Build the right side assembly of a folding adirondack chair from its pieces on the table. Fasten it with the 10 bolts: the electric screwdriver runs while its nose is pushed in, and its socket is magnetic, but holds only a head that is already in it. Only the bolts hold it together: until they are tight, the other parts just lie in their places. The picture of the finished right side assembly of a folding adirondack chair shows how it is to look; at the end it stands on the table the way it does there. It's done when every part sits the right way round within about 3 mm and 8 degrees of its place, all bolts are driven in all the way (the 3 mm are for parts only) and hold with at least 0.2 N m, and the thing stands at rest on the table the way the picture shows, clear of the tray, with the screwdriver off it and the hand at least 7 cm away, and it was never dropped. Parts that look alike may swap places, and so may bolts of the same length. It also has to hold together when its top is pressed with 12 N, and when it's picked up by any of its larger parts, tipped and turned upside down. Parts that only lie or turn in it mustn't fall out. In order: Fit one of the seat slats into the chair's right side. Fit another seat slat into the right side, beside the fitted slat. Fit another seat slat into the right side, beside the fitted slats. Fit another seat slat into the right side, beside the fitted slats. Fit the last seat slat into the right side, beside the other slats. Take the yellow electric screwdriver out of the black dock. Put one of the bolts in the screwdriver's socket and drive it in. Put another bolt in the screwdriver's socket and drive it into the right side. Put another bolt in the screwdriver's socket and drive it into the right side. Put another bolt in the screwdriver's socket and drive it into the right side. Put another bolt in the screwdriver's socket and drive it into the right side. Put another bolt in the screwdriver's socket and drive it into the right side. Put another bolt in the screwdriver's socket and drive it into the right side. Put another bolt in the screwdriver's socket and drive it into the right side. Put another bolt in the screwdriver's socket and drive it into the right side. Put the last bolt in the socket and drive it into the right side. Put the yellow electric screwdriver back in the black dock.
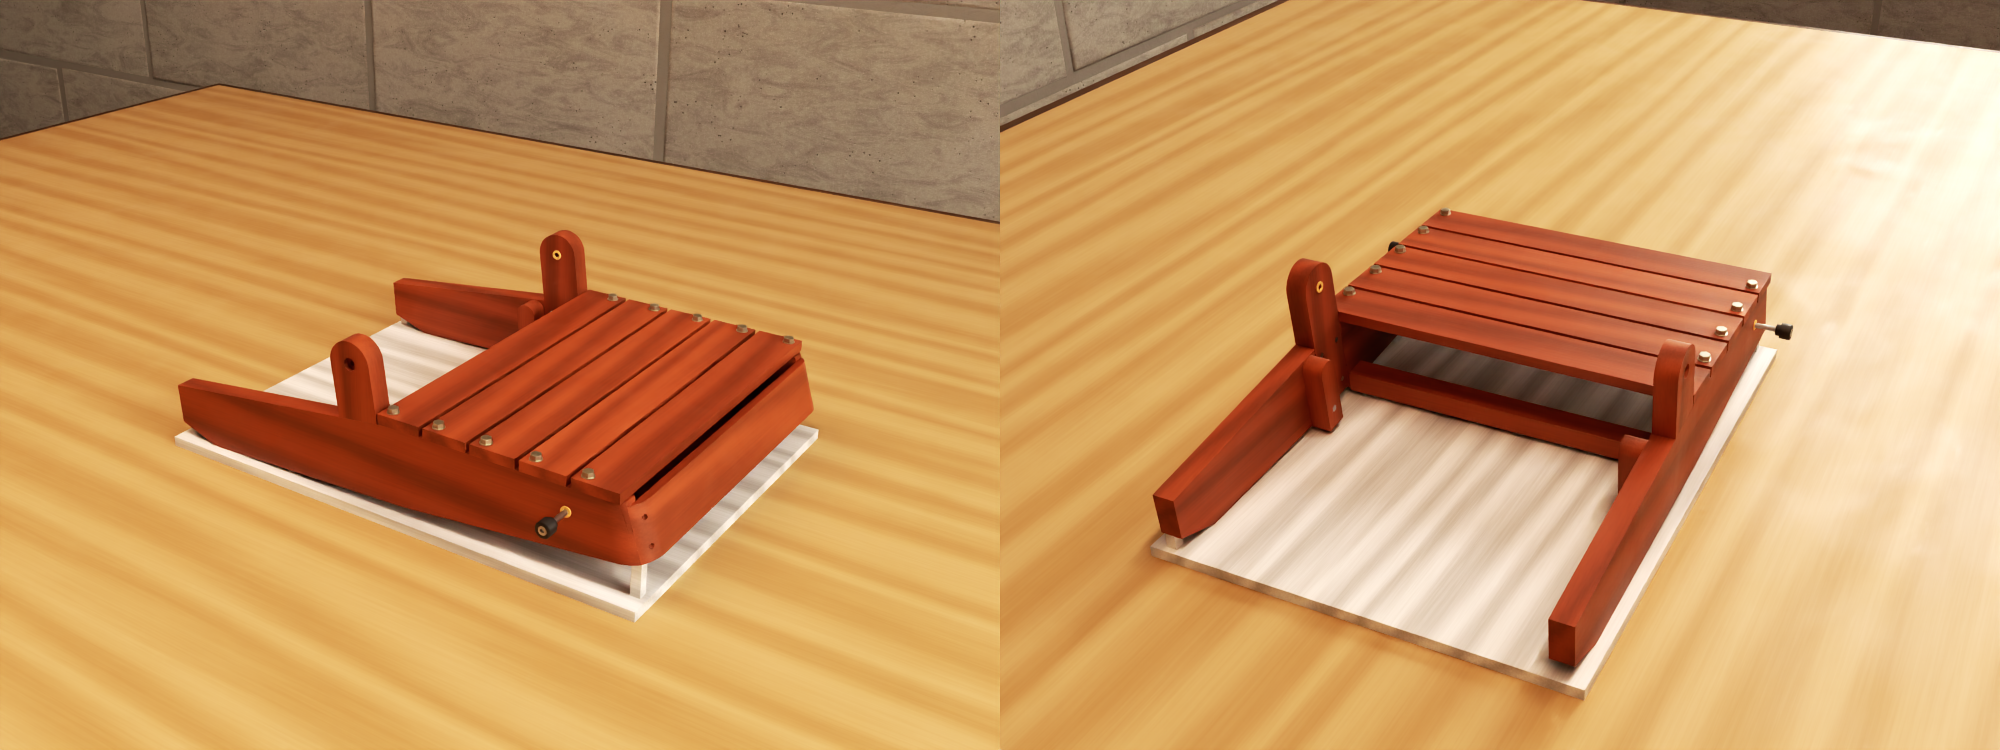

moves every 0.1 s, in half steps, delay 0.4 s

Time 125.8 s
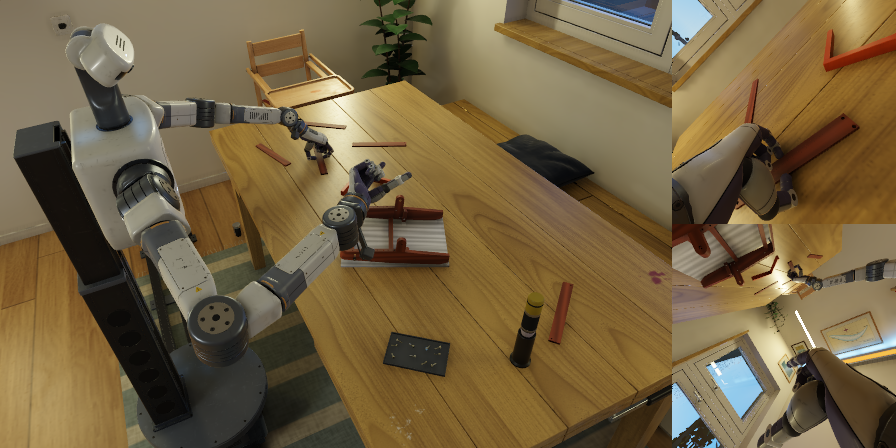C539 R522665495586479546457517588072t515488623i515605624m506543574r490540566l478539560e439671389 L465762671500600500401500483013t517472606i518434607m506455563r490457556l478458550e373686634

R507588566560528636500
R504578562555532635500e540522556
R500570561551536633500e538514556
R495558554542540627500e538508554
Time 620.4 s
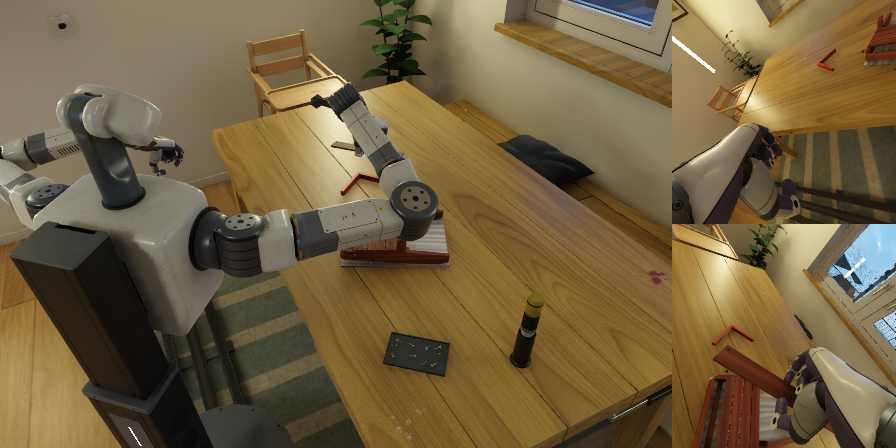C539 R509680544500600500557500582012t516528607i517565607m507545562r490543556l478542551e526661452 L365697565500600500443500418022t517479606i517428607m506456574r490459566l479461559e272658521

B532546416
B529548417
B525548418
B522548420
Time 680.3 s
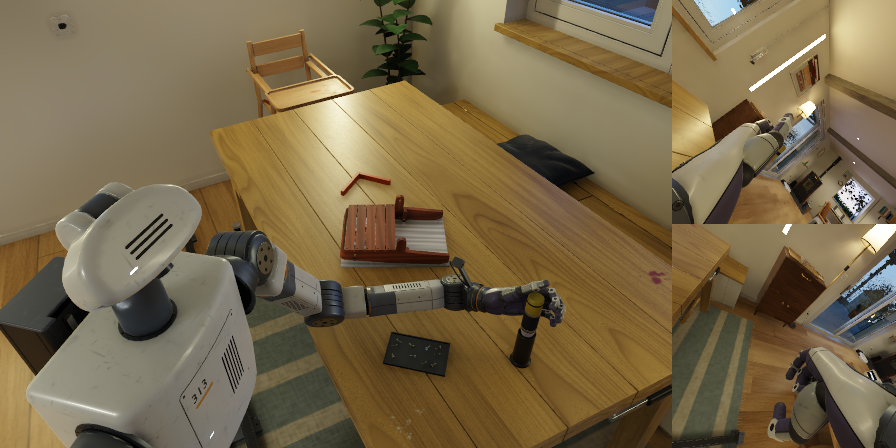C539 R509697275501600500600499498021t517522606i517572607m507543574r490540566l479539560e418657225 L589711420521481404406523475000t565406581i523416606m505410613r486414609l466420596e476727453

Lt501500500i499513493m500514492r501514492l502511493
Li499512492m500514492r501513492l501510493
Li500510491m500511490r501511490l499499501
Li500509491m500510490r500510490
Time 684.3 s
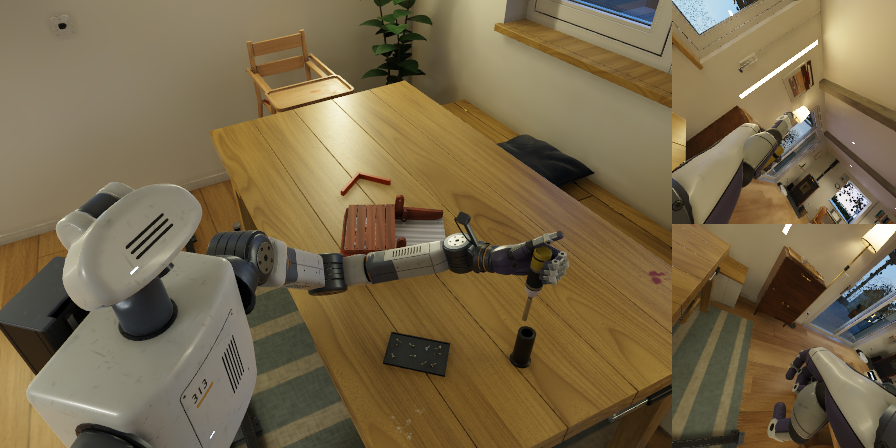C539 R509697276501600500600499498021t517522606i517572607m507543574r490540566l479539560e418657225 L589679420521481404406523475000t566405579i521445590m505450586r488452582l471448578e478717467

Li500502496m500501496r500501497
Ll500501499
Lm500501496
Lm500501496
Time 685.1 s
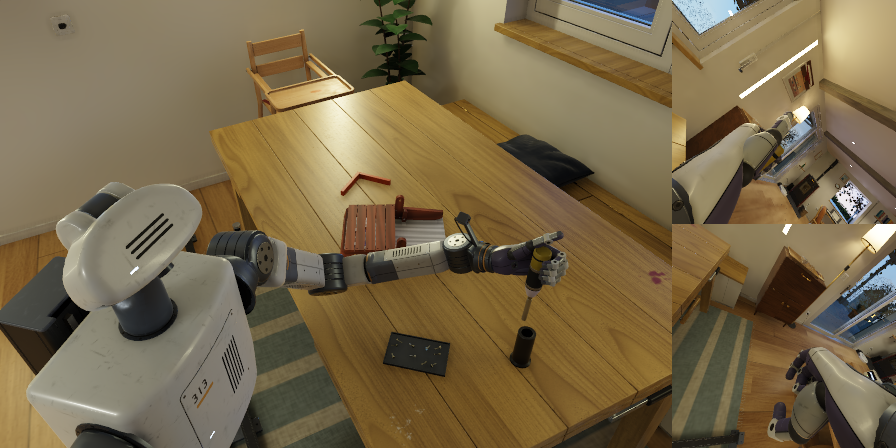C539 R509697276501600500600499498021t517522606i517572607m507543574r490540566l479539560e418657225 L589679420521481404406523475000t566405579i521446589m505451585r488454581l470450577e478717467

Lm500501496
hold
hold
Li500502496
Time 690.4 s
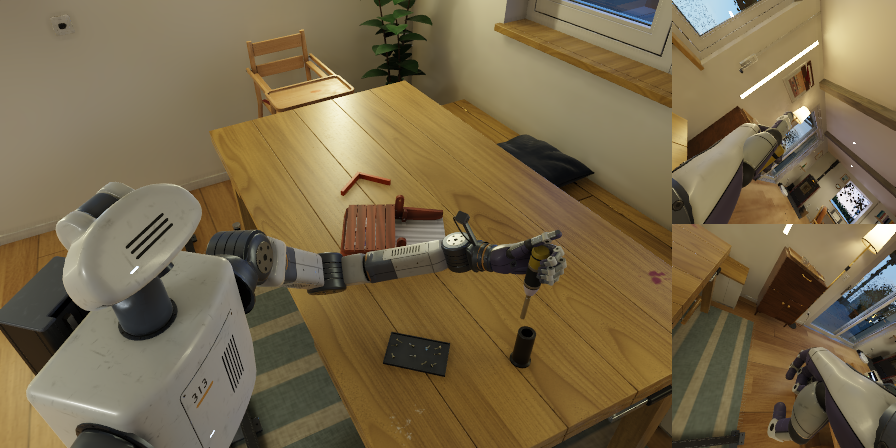C539 R510697277501600500600499499021t517522606i517572607m507543574r490540566l479539560e419657226 L589679422522481404406523474000t566405579i522447589m505451585r488454581l470450577e477717469

B467544532
B465550535
L498498502m500501495 B463555538
B464558540
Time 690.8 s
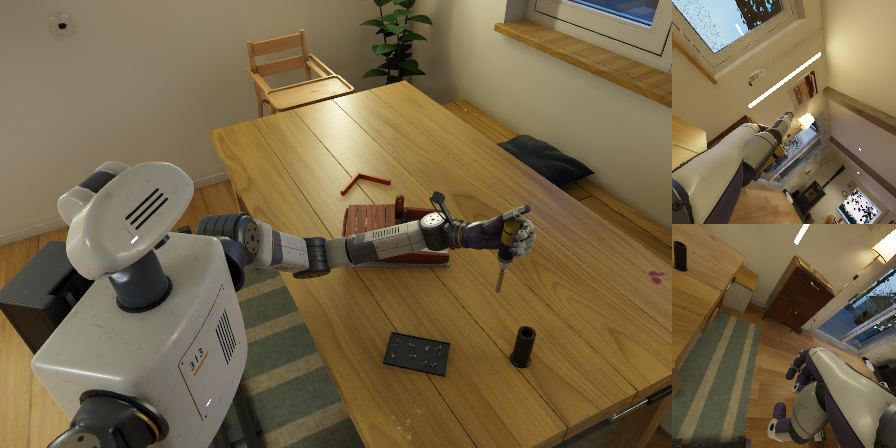C539 R509697296501600500600499505021t517522606i517572607m507543574r490540566l479539560e422657240 L580679445527481406408523469000t566405579i522447589m505451585r488455581l471450577e466717485

B465561542
Li500502496r500501496 B465564542
B466565542
B470565542
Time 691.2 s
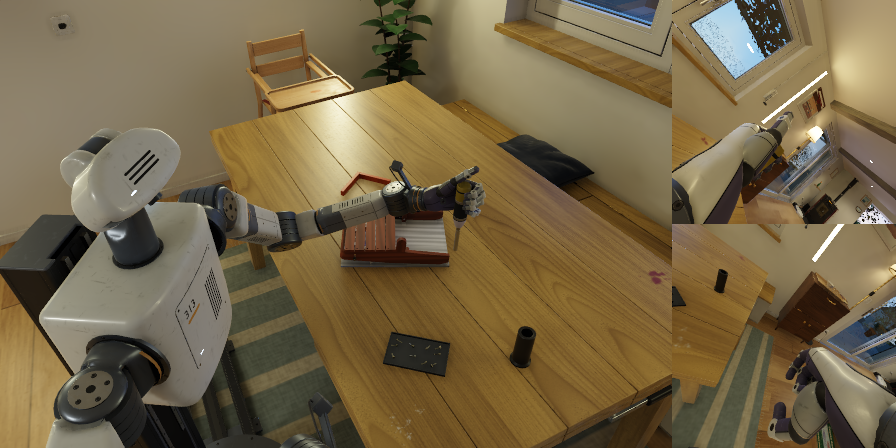C539 R507697330501600500599499515021t517522606i517572607m507543574r490540566l479539560e426657265 L562679485537481409411523460000t566405579i522448589m505452585r488455581l470451577e445717514

B473564541
B475563539
B478559536
B482555534
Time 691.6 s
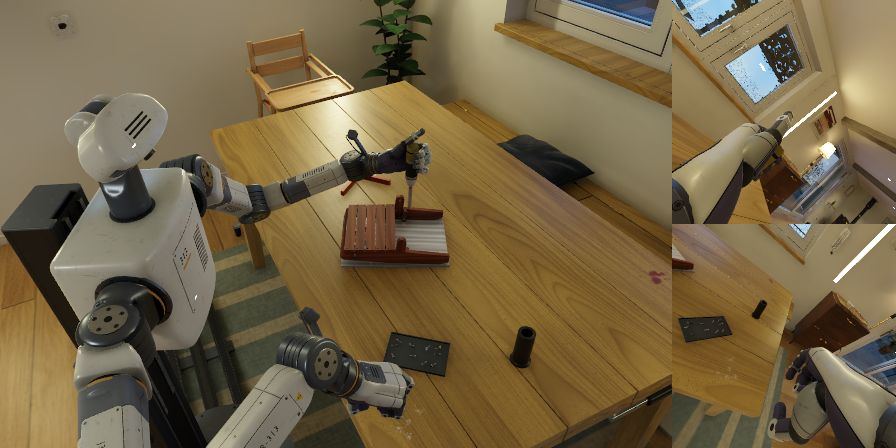C539 R503697372501600500596499527021t517522606i517572607m507543574r490540566l479539560e431657298 L539679533547481414417523449000t566405579i522448589m505452585r488455581l470451577e419717547

B486549531
B488543527
B490536522
B493529518
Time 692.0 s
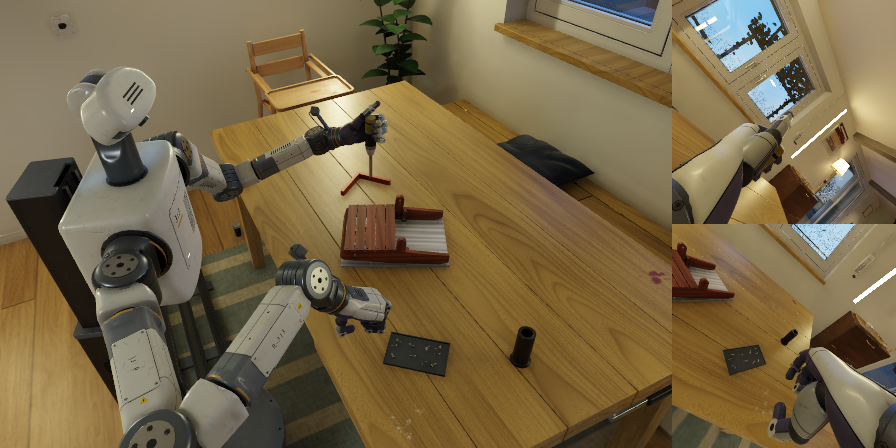C539 R498697412501600500593499538021t517522606i517572607m507543574r490540566l479539560e434657330 L515679577557481420423523440000t566405579i522448589m505452585r488455581l470451577e394717576

B496521513
B498514508
hold
hold
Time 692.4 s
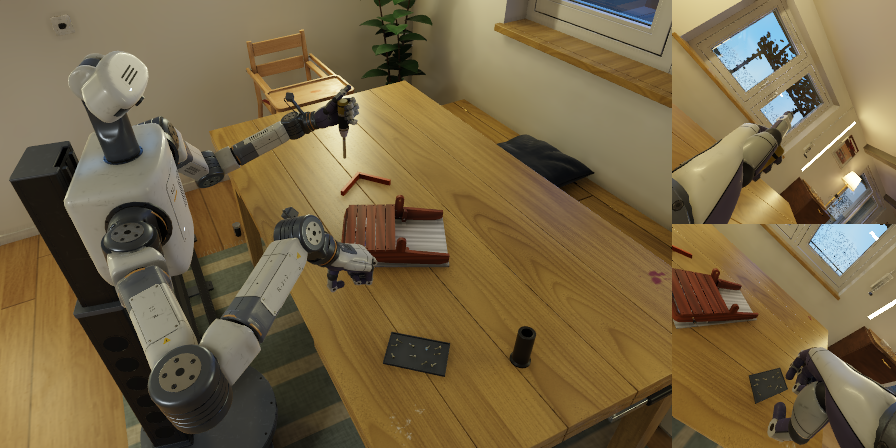C539 R494697441501600500589499545021t517522606i517572607m507543574r490540566l479539560e437657353 L497679606563481425429523434000t566405579i522448589m505452585r488455581l470451577e377717595

hold
hold
hold
hold
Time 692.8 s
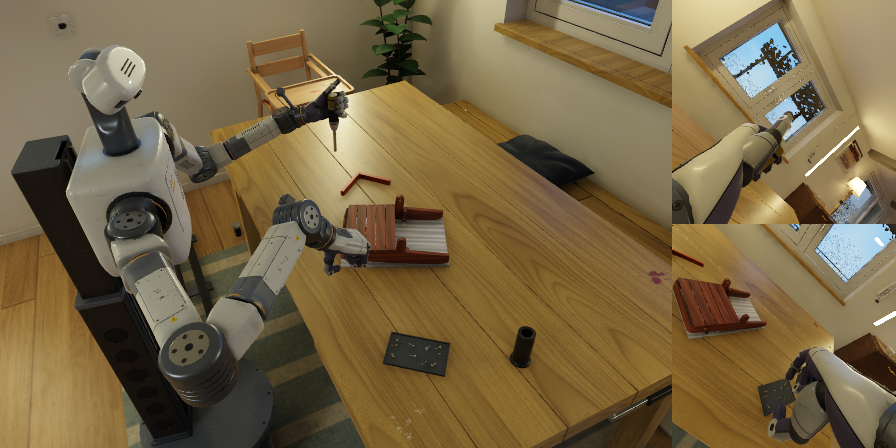C539 R492697450501600500588499548021t517522606i517572607m507543574r490540566l479539560e438657361 L491679616565481427430523432000t566405579i522448589m505452585r488455581l470451577e371717602

hold
hold
hold
hold
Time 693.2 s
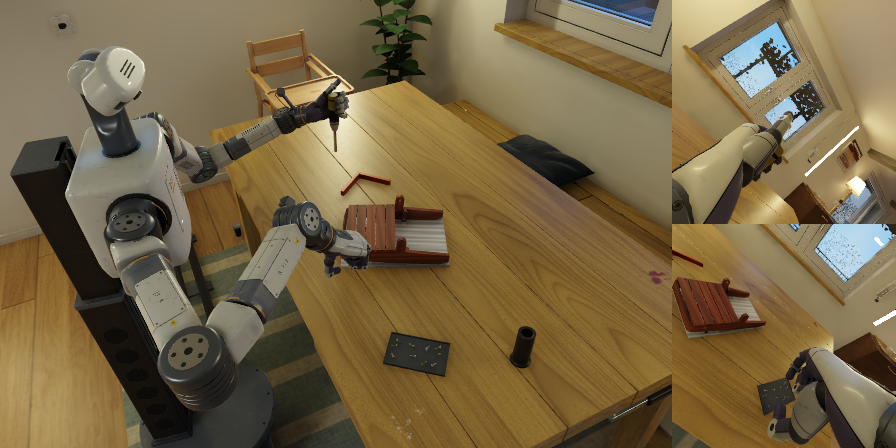C539 R492697449501600500588499548021t517522606i517572607m507543574r490540566l479539560e438657361 L492679614565481427430523432000t566405579i522448589m505452585r488455581l470451577e372717601

hold
hold
hold
hold
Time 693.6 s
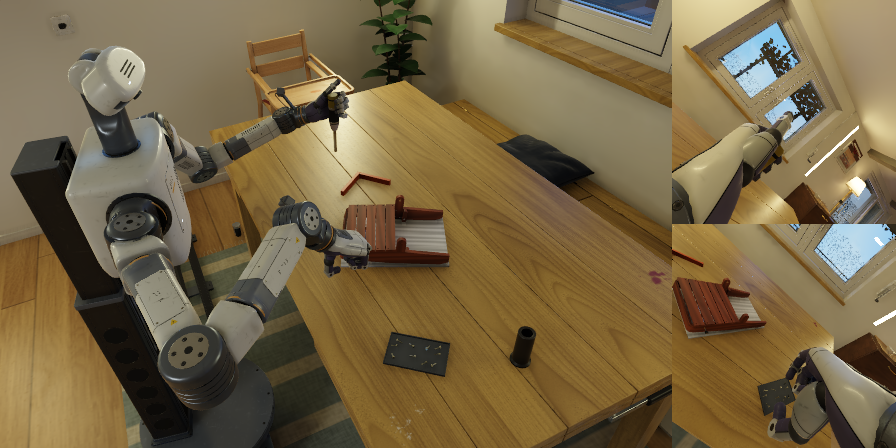C539 R492697449501600500588499548021t517522606i517572607m507543574r490540566l479539560e438657361 L492679614565481427430523432000t566405579i522448589m505452585r488455581l470451577e372717601

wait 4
R504504497 L499498494
R509508494 L500496486500504500500
R523520490500498500500 L499494470500510500500
R542534483500494500500 L500490449502514500500
R557548478500492500500 L498488427502520502500
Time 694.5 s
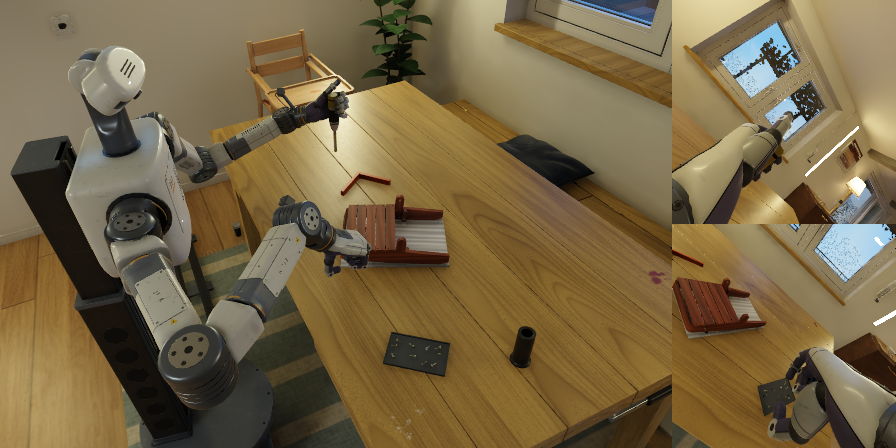C539 R492697450501600500588499548021t517522606i517572607m507543574r490540566l479539560e438657361 L492679615565481427430523432000t566405579i522448589m505452585r488455581l470451577e372717601

R568560472500492500500 L497486409502524502500
R574568469500492500500 L493484398500528500500e499496504
R578570469500492500500 L488484394500530500500
R580568468502490498500 L489482396500530500500
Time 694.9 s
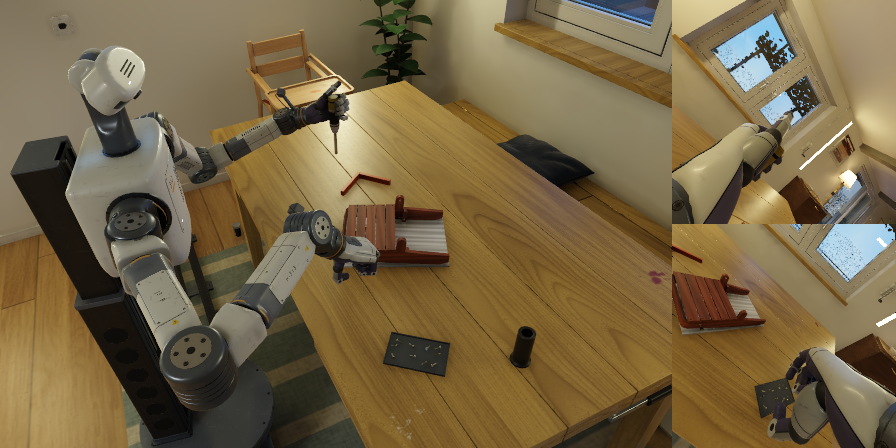C539 R498702447500600500587500550021t517522606i517572607m507543574r490540566l479539560e438658361 L491678607560481422426524437000t566405579i522448589m505452585r488455581l470451577e372717601

R583568466502490498500 L489480396502530500500
R581568464500492498500 L490480394502530500500
R579568464500492498500 L491482390502530500500e523496502
R572562470500492498500 L492484392500530500500
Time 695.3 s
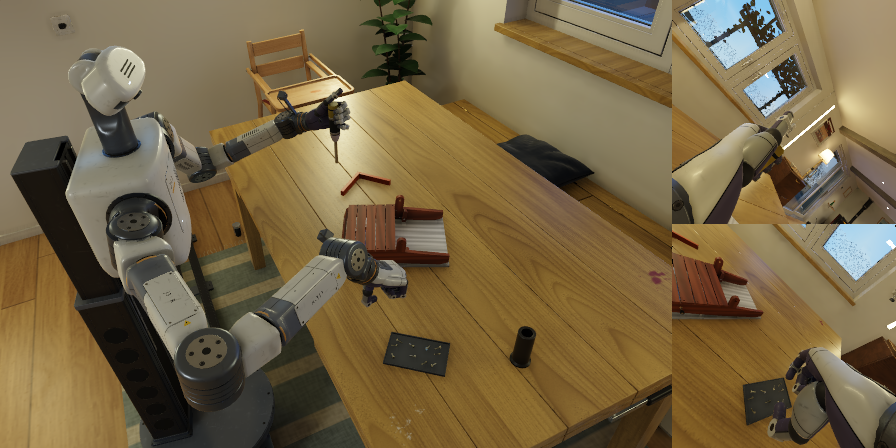C539 R513715442500600500584500555021t517522606i517572607m507543574r490540566l479539560e440661363 L489675587544481412415523452000t566405579i522448589m505452585r488455581l470451577e371717601

R564554473500492498500 L490484394500530502500m500501495
R549538479e525514528 L491482396502530500500
R532526486500496500500 L490482394502530500500e543496493
R517512493 L490482392502530500500
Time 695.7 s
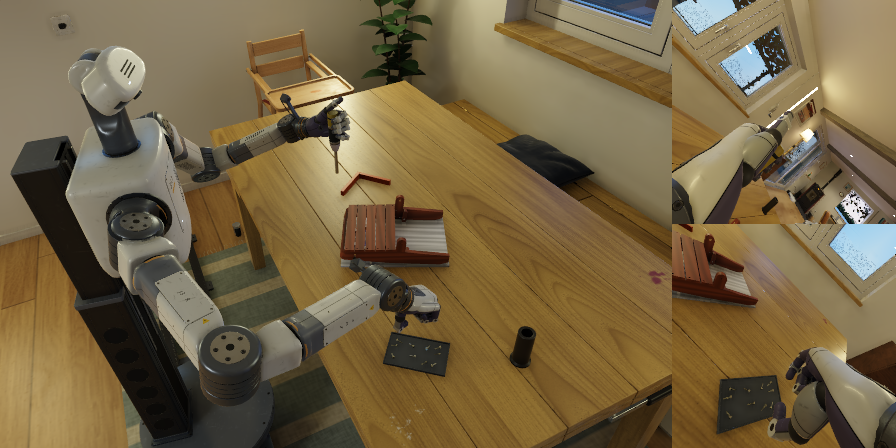C539 R529728435500600500580500560021t517522606i517572607m507543574r490540566l479539560e446666368 L487671565525480405407523471000t566405579i522448589m505452585r488455581l470451577e375717601

R508508497 L490482390502530500500
L491478390502530500500e558494482
L494482392500530500500
L494484393500528500500e564496471
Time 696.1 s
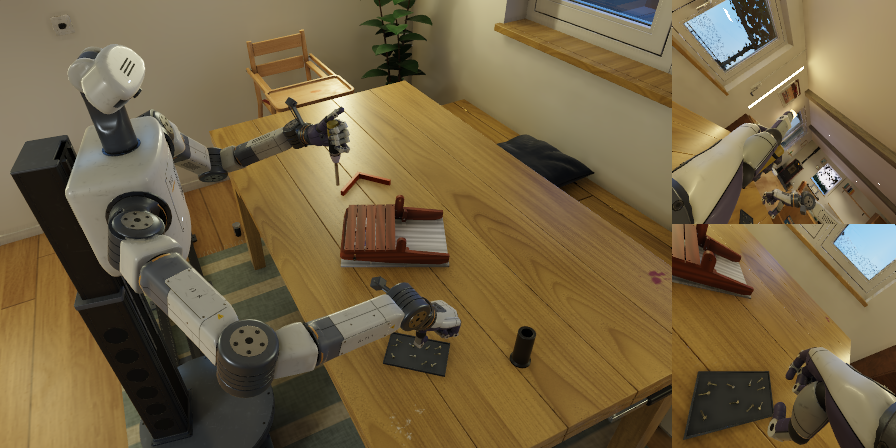C539 R538736431500600500578500563021t517522606i517572607m507543574r490540566l479539560e451670374 L484668544505480402403523491000t566405579i522448589m505452585r488455580l470451577e382716599

L492484392502528500500
L492484392502528500500
L494482392502530500500e571490451
L496484391502530500500i500502496
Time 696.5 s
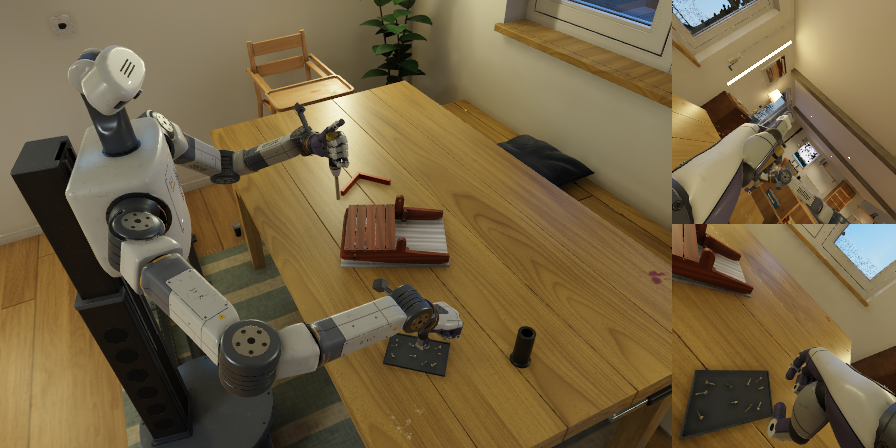C539 R539736431500600500578500563021t517522606i517572607m507543574r490540566l479539560e452671375 L482665522484480403403523511000t566405579i522448589m505452585r488455580l470451577e394716595

L496482391502528500500e570484444
L493484398500526500500
L493484412500522500500
L495490434502518500500
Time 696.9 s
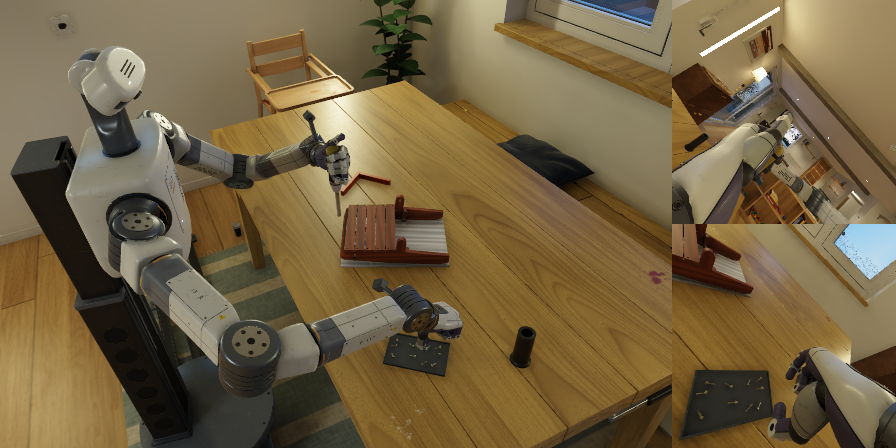C539 R539736431500600500578500563021t517522606i517572607m507543574r490540566l479539560e452671375 L480662501465480409408523530000t566405579i522448589m505452584r488456580l470451577e407716586

L497494456502512500500
L498496478e514492489
L499496492
hold
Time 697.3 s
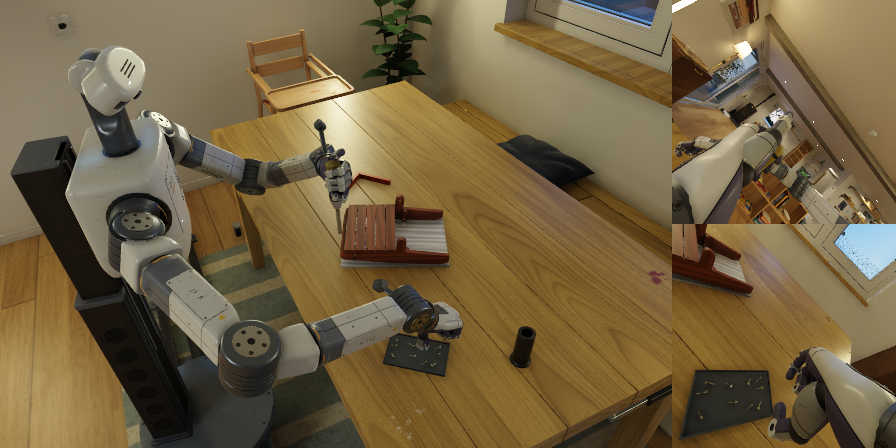C539 R539736431500600500578500563021t517522606i517572607m507543574r490540566l479539560e452671375 L478659481449479416414523546000t566405579i522448589m505452584r488456580l470451577e419714574

L500498500502500498500
hold
hold
hold
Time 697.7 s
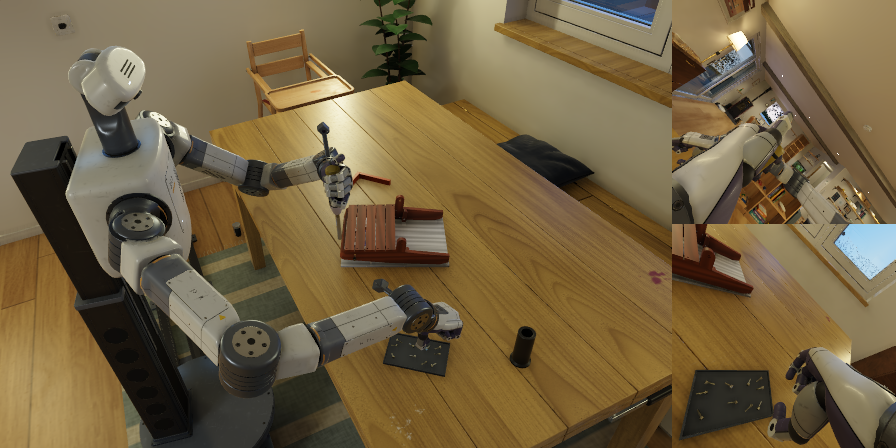C539 R539736431500600500578500563021t517522606i517572607m507543574r490540566l479539560e452671375 L478658477446479418416523549000t566405579i522448589m505452584r488456580l470451577e423713570

hold
hold
hold
hold
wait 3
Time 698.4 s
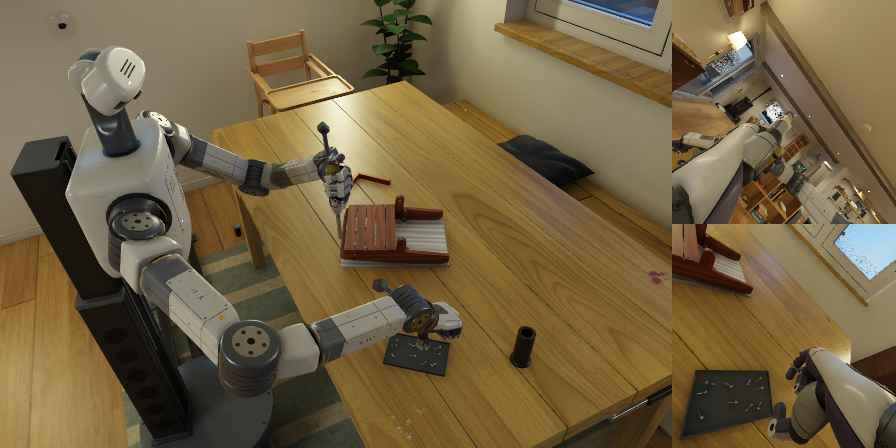C539 R539736431500600500578500563021t517522606i517572607m507543574r490540566l479539560e452671375 L478658477446480418416523550000t566405579i522448589m505452584r488456580l470451577e423712570

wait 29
R498500500500502500500
R498500500502506498500
R496500501502512498500
R494504501502518500500e495490493
R492506501504526499500
R492506501504534499500
R492506501504540499500
R490506502504540499500
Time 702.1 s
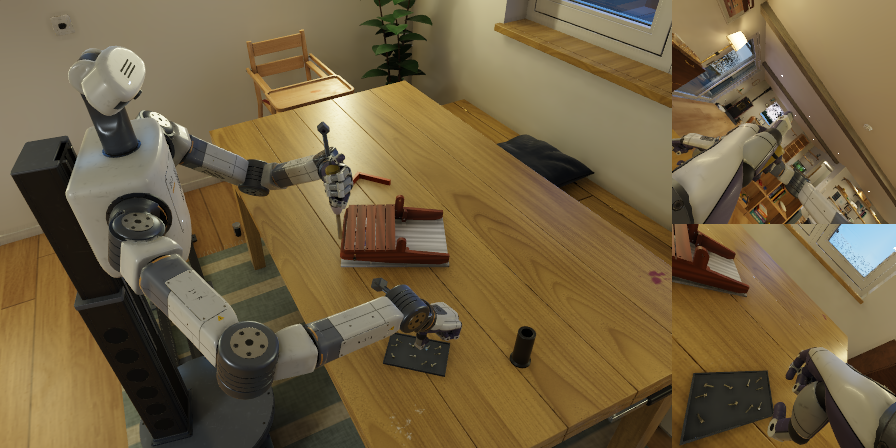C539 R538736431501600501581499559021t517522606i517572607m507543574r490540566l479539560e451671374 L478658477446480418416523550000t566405579i522448589m505452584r488456580l470451577e423712570

R490506504506540497500
R490508504506542497500
R490510504506542499500
R490508504506542499500
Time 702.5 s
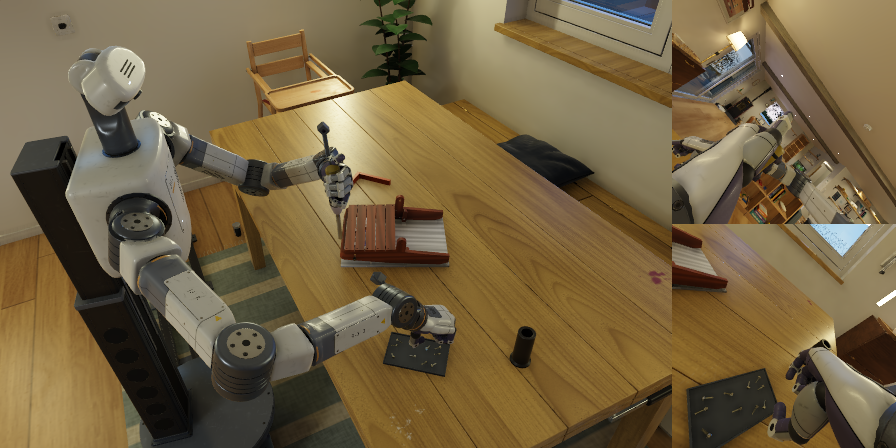C539 R537738432502600503592497538021t517522606i517572607m507543574r490540566l479539560e450670372 L478658477446480418416523550000t566405579i522448589m505452584r488456580l470451577e423712570

R489508504504542499500
R489508504504540497500
R489508504504540497500
R488508502506540499500e508510513
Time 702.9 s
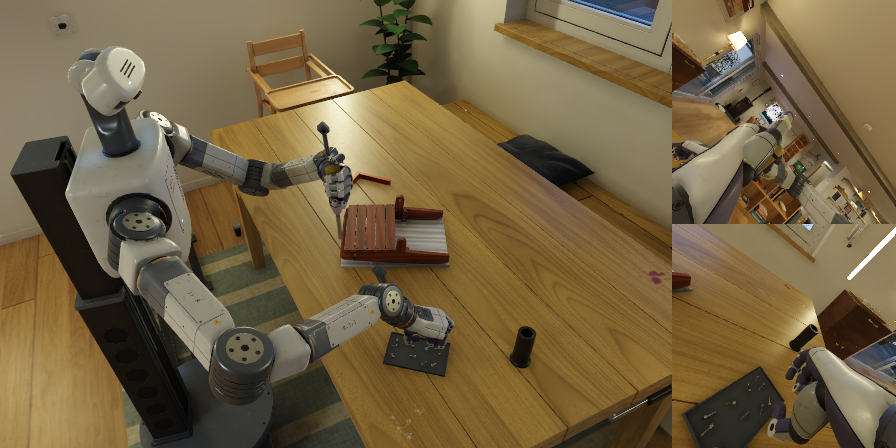C539 R535739432505600506599495511021t517522606i517572607m507543574r490540566l479539560e449672372 L478658477446480418416523550000t566405579i522448589m505452584r488456580l470451577e423712570

R489508504506540499500
R489508504504540499500
R489508504504542499500
R490508504504542499500
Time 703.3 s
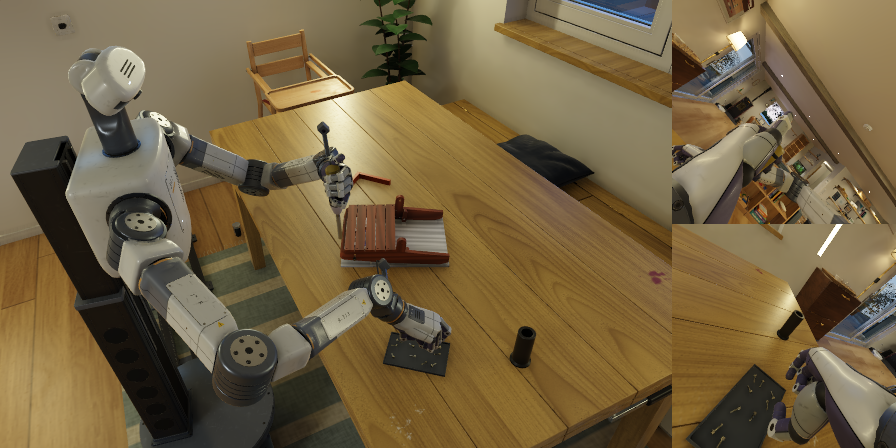C539 R533741433508599507598493483021t517522606i517572607m507543574r490540566l479539560e449675373 L478658477446480418416523550000t566405579i522448589m505452584r488456580l470451577e423712570

R490508504504540499500
R490508504504540499500
R488508502504540497500e516512522
R488510502504540497500
